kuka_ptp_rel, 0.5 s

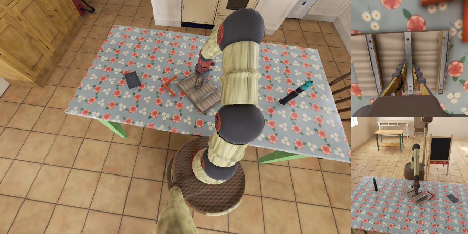R joints 19 21 35 88 2 37 -128, 570 -183 801, 0 2 -100, 96 29 1, 16. Torso joints 155. Base. Camera 35 170 1623, 38 -13 -92, -31 -95 0

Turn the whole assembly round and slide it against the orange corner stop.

GRIP(0.7)
